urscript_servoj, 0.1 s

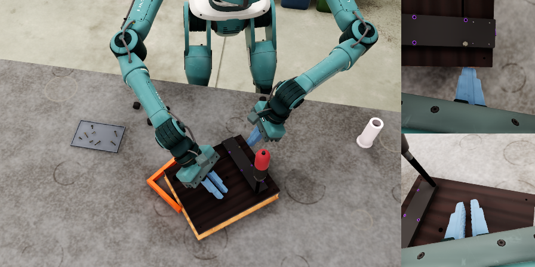R joints 74 28 -75 52 -78 45 -38, 710 -140 843, 49 57 -66, 75 -66 0, 11. L joints 75 16 -80 74 -97 68 -24, 545 -26 810, 9 -40 -91, -98 -21 -1, 0. Torso joints 297. Base. Camera 1154 -239 1830, -54 6 -84, 10 100 0
servoj([1.2988, 0.4839, -1.3146, 0.9069, -1.3585, 0.7827, -0.6628]) # right
rq_move(230) # right
servoj([1.3127, 0.2800, -1.3970, 1.2915, -1.6864, 1.1954, -0.4119]) # left
rq_move(255) # left
set_torso([0.297])
set_base([0.000, 0.000, 0.0000])

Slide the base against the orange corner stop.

servoj([1.2982, 0.4843, -1.3137, 0.9066, -1.3575, 0.7828, -0.6642]) # right
servoj([1.3131, 0.2759, -1.4032, 1.3116, -1.7015, 1.1896, -0.3660]) # left
